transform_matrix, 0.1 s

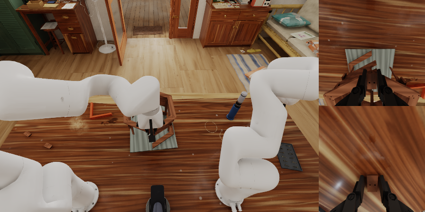R 472 -678 25, 0 0 -100, 79 -61 0, 33. L 283 21 200, -1 1 -100, -7 100 1, 21. Camera -83 -3 804, 64 -2 -77, -4 -100 0
right matrix: 0.607 0.794 -0.004 0.472 0.794 -0.607 -0.001 -0.678 -0.003 -0.002 -1.000 0.025; gripper: 0.033
left matrix: -0.998 -0.070 -0.010 0.283 -0.070 0.998 0.005 0.021 0.009 0.006 -1.000 0.200; gripper: 0.021

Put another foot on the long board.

right matrix: 0.608 0.794 -0.004 0.472 0.794 -0.608 -0.001 -0.678 -0.003 -0.002 -1.000 0.025; gripper: 0.000
left gripper: 0.000
